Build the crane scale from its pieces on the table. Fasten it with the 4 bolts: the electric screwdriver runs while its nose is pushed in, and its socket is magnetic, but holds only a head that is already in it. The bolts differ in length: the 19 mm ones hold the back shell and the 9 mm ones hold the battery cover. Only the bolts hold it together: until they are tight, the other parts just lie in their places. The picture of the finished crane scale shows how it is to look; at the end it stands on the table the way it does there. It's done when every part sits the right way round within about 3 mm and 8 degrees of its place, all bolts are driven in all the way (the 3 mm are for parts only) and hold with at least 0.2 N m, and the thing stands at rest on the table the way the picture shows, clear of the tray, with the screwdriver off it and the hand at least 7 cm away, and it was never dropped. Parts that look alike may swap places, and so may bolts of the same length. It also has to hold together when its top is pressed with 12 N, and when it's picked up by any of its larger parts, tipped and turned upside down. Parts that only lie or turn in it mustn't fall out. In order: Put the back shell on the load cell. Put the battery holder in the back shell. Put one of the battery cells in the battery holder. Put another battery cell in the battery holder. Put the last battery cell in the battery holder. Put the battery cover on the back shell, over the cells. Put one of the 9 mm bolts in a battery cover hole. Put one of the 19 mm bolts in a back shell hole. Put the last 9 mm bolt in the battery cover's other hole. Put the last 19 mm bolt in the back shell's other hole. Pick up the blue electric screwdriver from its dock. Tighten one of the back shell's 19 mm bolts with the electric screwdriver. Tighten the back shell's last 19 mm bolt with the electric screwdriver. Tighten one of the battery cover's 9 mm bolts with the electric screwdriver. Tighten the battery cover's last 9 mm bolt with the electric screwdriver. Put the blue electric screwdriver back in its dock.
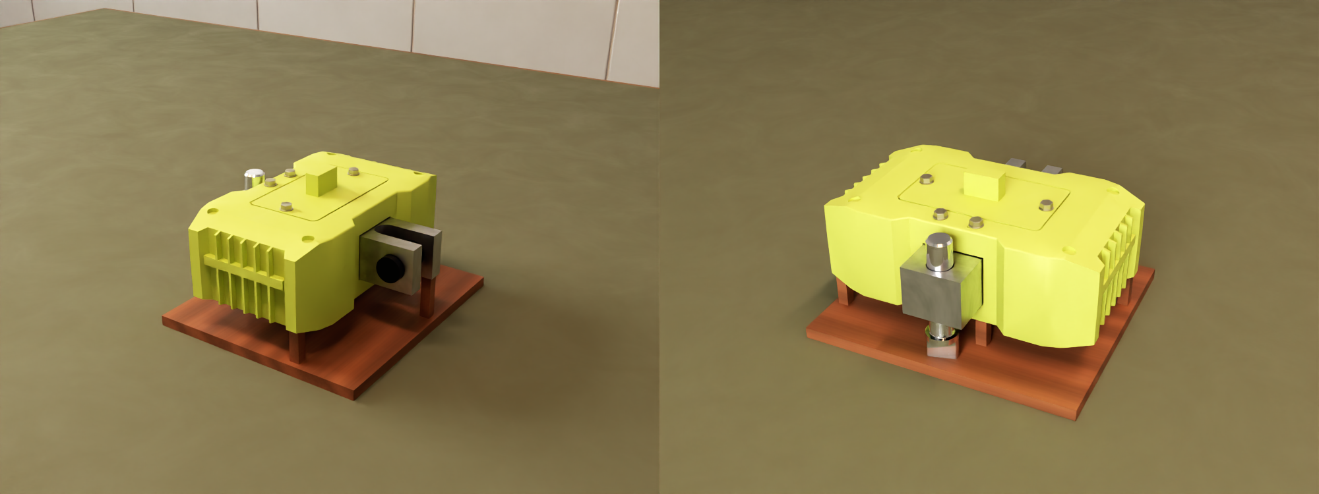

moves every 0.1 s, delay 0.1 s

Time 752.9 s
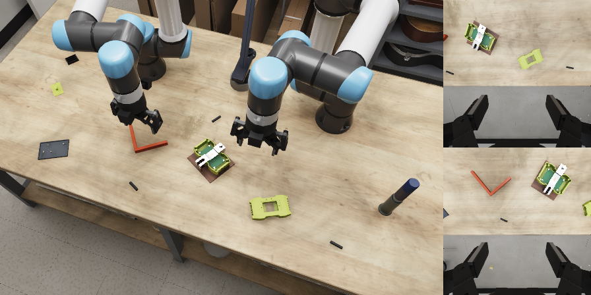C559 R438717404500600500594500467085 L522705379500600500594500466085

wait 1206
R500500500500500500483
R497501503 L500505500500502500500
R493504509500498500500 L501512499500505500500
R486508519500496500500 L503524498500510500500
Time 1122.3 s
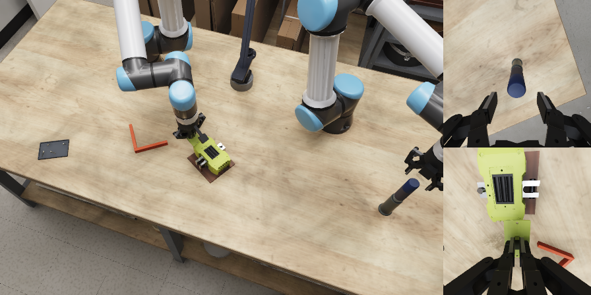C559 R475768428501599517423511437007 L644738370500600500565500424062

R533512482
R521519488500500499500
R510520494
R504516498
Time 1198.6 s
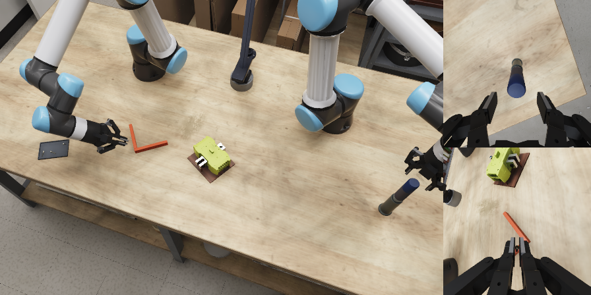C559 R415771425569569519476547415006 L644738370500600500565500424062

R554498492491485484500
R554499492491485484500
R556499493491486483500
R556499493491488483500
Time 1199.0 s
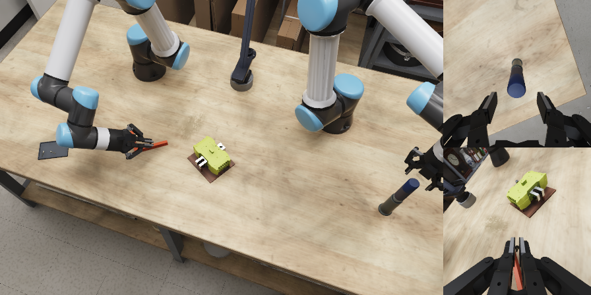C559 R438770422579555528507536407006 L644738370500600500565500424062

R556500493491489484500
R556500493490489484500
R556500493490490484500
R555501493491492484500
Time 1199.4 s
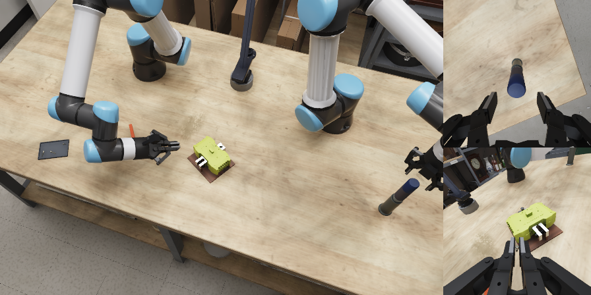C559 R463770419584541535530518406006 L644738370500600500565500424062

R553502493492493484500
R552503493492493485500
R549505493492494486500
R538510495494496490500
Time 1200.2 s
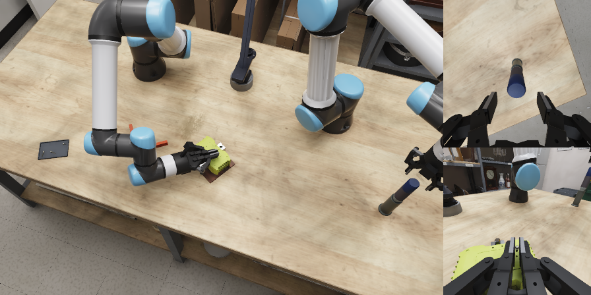C559 R491777415588524541543495410006 L644738371500600500565500424062

hold
R500501500
hold
hold
hold
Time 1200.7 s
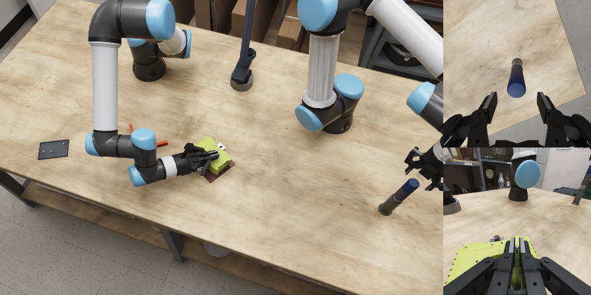C559 R491778415588524541543495410006 L644738370500600500565500424062

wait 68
R500500500499500501500
R501500500499500502500
R501501500
R500502500
R500503500
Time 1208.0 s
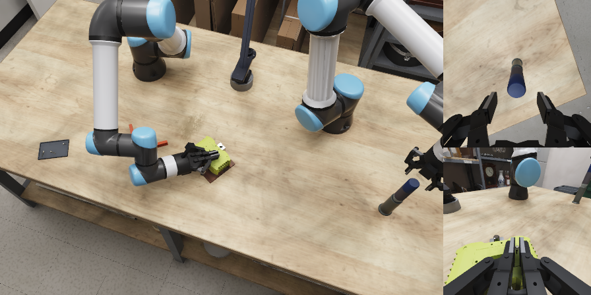C559 R491779415588526541543495410006 L644738370500600500565500424062

R500503500
R500503500
R500503500
hold
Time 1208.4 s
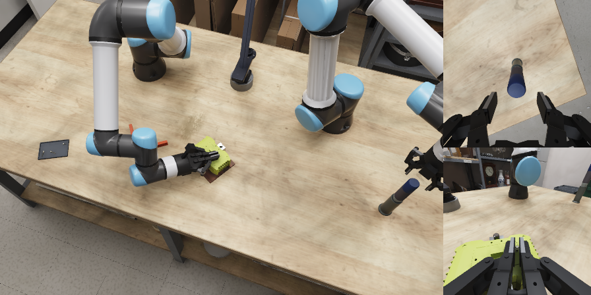C559 R491780415588526541543495410006 L644738370500600500565500424062

hold
R500500500
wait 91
R500500500500500500515
R500500500500500500505
hold
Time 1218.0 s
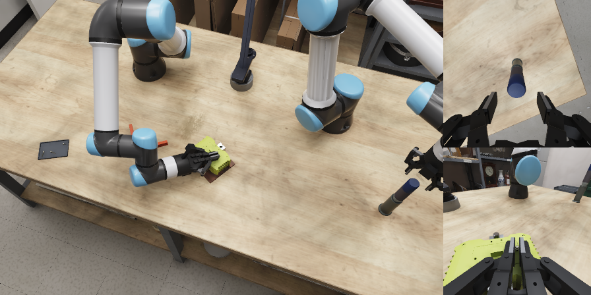C559 R491780415588526541543495410017 L644738370500600500565500424062

R498496499
R495490497500500500505
R489482496498499501500
R482476495496498504500
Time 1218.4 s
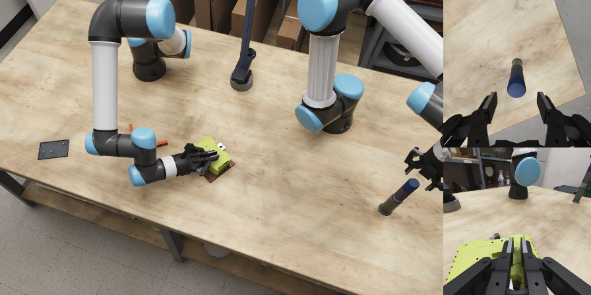C559 R490777414587526541543494410016 L644738370500600500565500424062

R471479498494497506500
R460490503493495507500
R451498507493495508500
R447500507492495509500
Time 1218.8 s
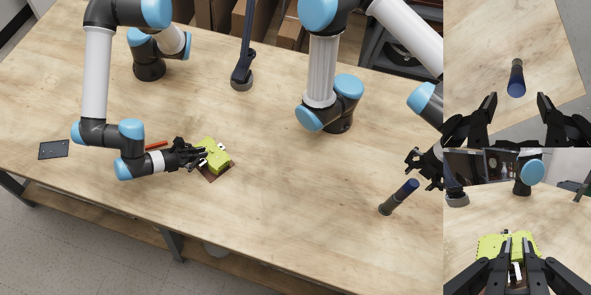C559 R476770414583538542549490413016 L644738370500600500565500424062

R446501506491494509500
R444500506491493510500
R443499507492494510500
R444498507492494510500
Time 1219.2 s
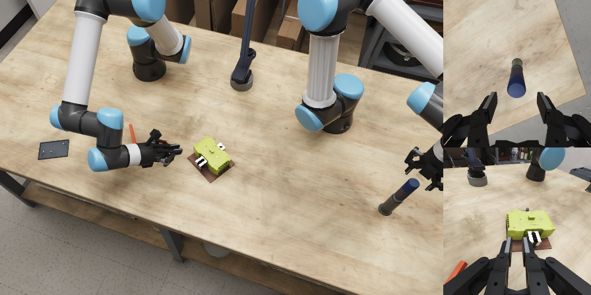C559 R452770417573554542556486419016 L644738370500600500565500424062

R444500506491494510500
R444501505491494510500
R444502506492494510500
R445502507492493510500
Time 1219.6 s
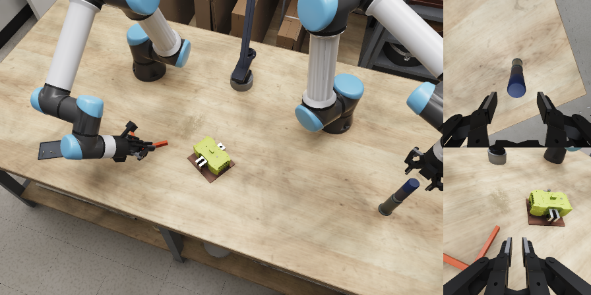C559 R427770420562568539564485425016 L644738370500600500565500424062

R445502507491493510500
R445504507491494510500
R445505507491494510500
R445506505492494510500
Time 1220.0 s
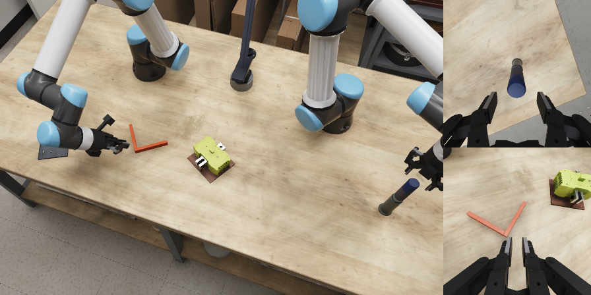C559 R403771423549581534572485432016 L644738370500600500565500424062

R444507504492494510500
R445508506491494510500
R444509506491494510500
R446509505491495510500
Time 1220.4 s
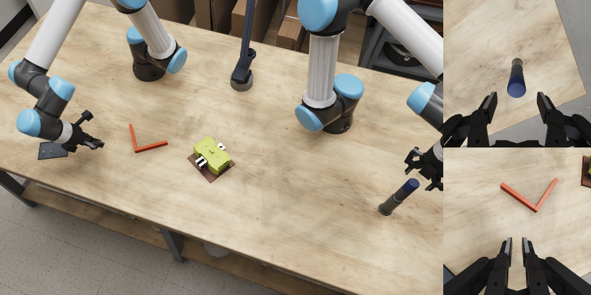C559 R379774426535590526579487441016 L644738370500600500565500424062

R446510506491495510500
R446510506491494510500
R444511506492494510500
R444511506492495510500
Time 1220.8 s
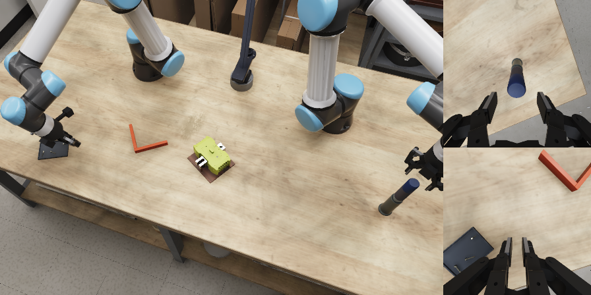C559 R355778428520597516585490449016 L644738370500600500565500424062

R445509506491495510500
R444508507491494511500
R450511506492495510500
R459518505493496508500
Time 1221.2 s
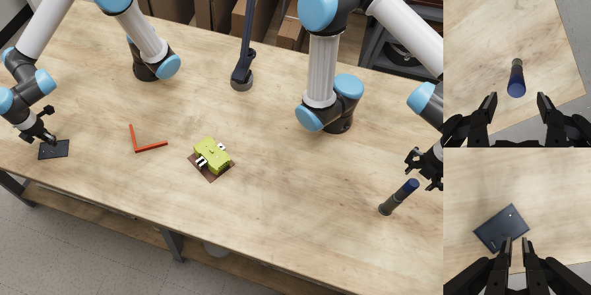C559 R332782431506600505590497456016 L644738371500600500565500424062

R473522503496497505500
R488521501
R497515500
R500506499499500501500
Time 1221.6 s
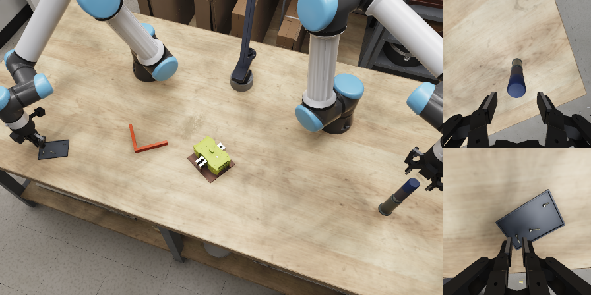C559 R322790433501600500591499459016 L644738370500600500565500424062

hold
R500500500
hold
hold
